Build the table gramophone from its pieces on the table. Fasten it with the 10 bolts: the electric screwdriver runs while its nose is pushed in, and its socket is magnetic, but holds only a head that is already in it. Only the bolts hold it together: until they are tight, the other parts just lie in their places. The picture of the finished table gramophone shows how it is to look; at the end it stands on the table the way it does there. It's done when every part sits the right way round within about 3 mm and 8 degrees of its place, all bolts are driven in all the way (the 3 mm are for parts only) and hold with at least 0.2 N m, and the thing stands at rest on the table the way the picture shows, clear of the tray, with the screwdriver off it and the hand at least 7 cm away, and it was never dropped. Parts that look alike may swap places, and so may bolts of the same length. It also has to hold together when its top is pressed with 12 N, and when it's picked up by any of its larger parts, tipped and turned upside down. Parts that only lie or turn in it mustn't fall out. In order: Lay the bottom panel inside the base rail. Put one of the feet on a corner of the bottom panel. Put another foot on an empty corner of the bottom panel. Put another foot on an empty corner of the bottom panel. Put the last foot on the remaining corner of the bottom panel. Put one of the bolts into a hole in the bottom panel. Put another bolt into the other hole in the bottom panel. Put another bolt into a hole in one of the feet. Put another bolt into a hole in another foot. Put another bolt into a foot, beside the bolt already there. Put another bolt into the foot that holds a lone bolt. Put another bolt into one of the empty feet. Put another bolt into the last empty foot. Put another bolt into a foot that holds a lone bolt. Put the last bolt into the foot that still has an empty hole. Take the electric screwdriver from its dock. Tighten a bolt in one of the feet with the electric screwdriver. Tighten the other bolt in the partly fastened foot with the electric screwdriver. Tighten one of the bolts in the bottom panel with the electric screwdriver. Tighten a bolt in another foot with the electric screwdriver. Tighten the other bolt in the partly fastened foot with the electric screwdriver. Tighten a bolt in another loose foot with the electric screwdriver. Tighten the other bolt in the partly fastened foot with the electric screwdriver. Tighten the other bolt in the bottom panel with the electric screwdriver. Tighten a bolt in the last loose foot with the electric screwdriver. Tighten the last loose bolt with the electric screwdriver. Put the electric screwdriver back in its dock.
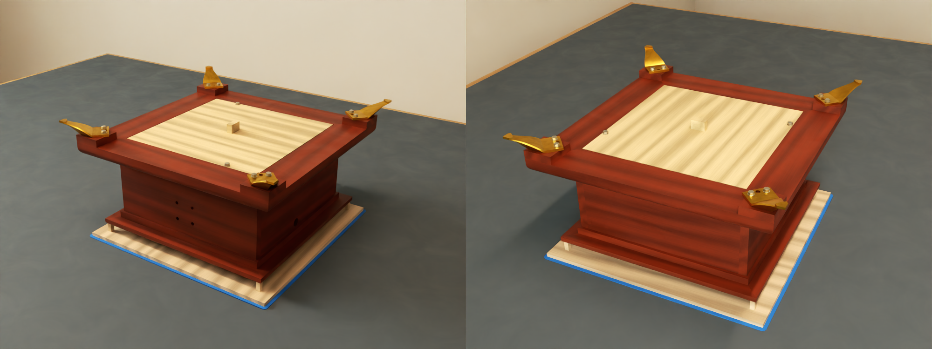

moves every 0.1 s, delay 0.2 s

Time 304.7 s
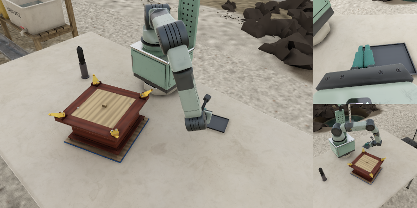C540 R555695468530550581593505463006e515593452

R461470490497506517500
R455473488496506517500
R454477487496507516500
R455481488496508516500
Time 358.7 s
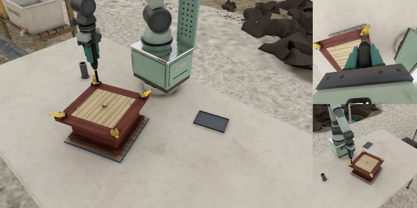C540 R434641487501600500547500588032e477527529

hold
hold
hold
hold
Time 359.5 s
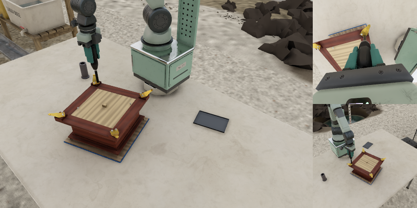C540 R434642487501600500547500588032e477528529

hold
hold
hold
hold
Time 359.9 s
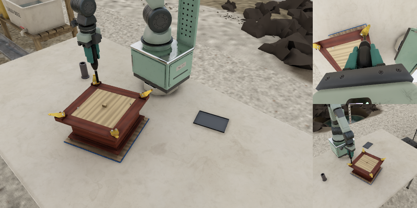C540 R434642487501600500547500588032e477528529

hold
hold
R500504500
hold
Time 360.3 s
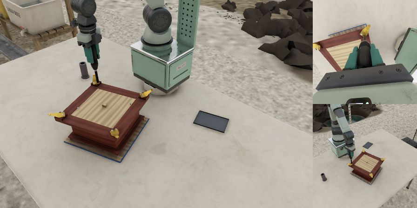C540 R434642487501600500547500588032e477528529

hold
hold
hold
hold
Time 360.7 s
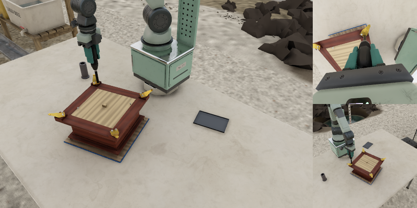C540 R434642487501600500547500588032e477528529

hold
R499504500
hold
hold
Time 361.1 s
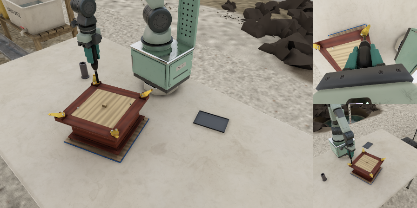C540 R434642487501600500547500588032e476528528

hold
hold
hold
hold
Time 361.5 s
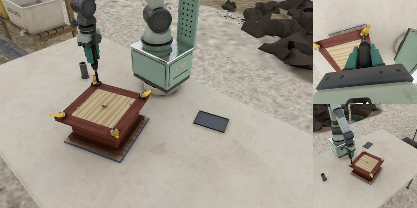C540 R434642487501600500547499588032e476528529

hold
hold
Re502500494
hold
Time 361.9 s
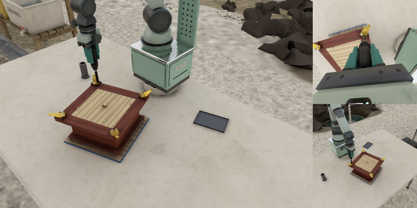C540 R434642487501600500547499588032e476528528

hold
hold
hold
hold
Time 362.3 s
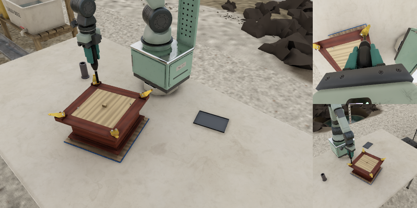C540 R434642486501600500547499588032e477528527

hold
hold
hold
hold
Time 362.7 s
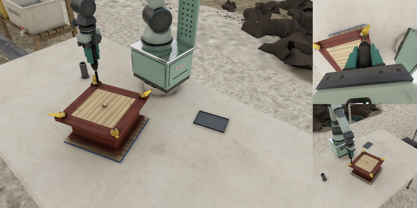C540 R434642486501600500547499588032e477528527

hold
hold
hold
hold
hold
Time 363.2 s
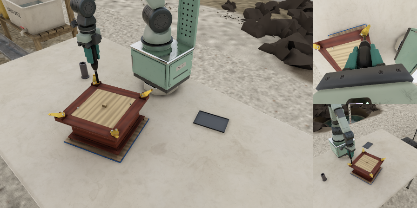C540 R434642486501600500547499588032e477528527

hold
hold
hold
hold
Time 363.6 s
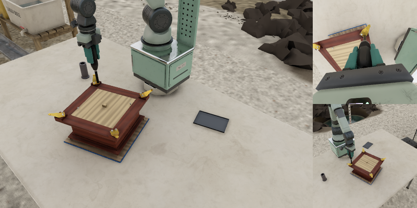C540 R434642486501600500547499588032e477528527

hold
hold
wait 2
R500503500
R500501500
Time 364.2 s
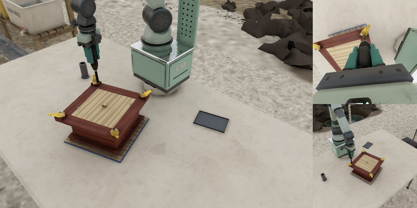C540 R434642486501600500547499588032e477528527

R500498500
R500497500
R499496500
R499492499
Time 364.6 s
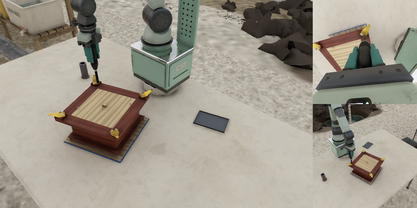C540 R435641487501600500547500588032e478527528

R498487497
R497487494
R496491492
R497495494
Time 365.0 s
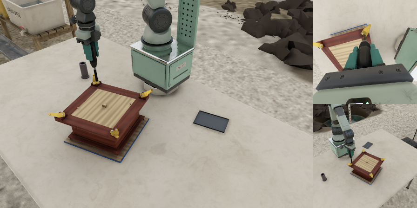C540 R434637485500600500547500588032e480527528

hold
hold
hold
hold
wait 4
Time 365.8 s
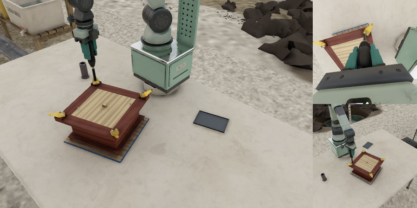C540 R433636484500600500547500588032e479527528

R498502501
R495505503
R495506504
R496507503
R498507501
R499506500
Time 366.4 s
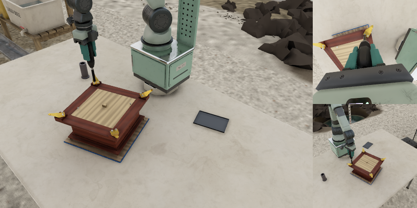C540 R431638485500600500547500588032e477528527

R500505500
R500505500
hold
hold
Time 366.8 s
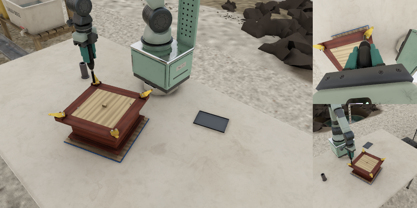C540 R431641485500600500547500588032e476528527

hold
R501503500
hold
R500503500
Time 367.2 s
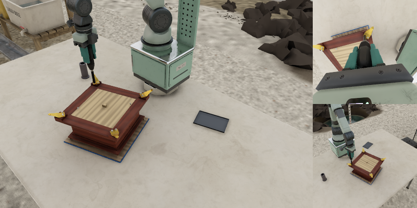C540 R431641485500600500547500588032e476528527

R500504499
hold
R500503500
hold
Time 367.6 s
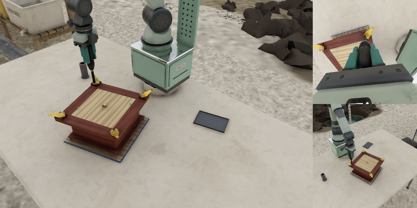C540 R431641485500600500547500588032e475528526

hold
R500504500
hold
hold
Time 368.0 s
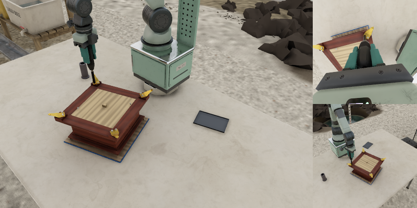C540 R431641485500600500547500588032e475528527

hold
hold
hold
R500504500
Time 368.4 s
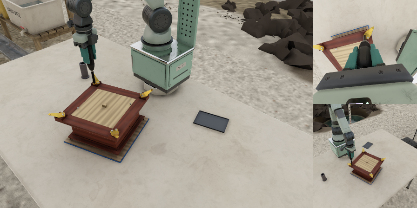C540 R431641485500600500547500588032e475528527

hold
hold
hold
hold
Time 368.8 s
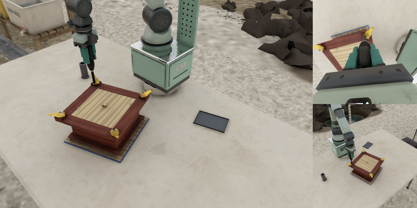C540 R431642485500600500547500588032e475528526

hold
R500504500
hold
hold
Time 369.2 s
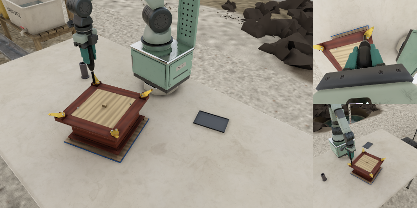C540 R431642485500600500547500588032e475529527

hold
hold
hold
hold
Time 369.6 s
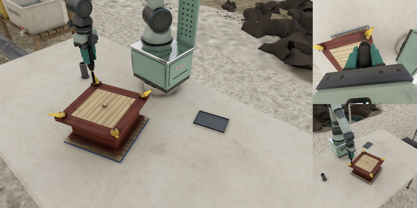C540 R431642485500600500547500588032e475529526

hold
hold
R501504500
hold
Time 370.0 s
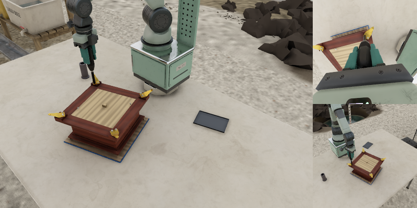C540 R431642485500600500547500588032e475529526

hold
hold
hold
hold
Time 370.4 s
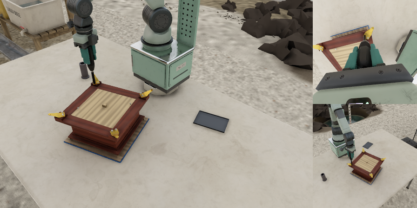C540 R431642485500600500546500589032e475528526

hold
hold
hold
R500504500
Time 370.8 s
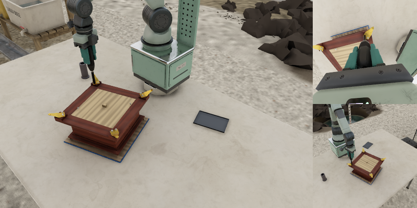C540 R431642485500600500547500588032e475528526

hold
hold
hold
hold
hold
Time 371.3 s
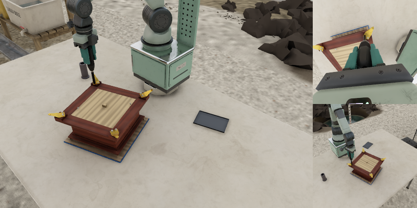C540 R431642485500600500547500588032e475529526

hold
hold
hold
R500503500
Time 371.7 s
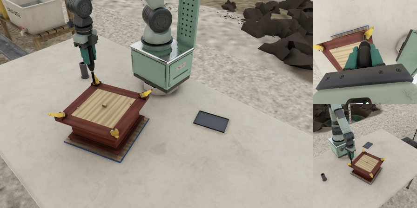C540 R431642485500600500547500588032e475529526

R500501500
R500499500
R500498500
R500498500
R500495500
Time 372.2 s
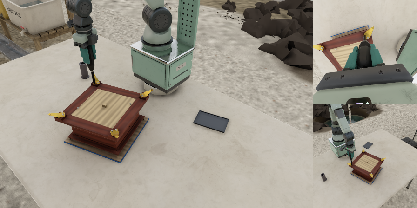C540 R431641485500600500547500588032e475528527

R499491495
R495487477
R492488460
R490492451
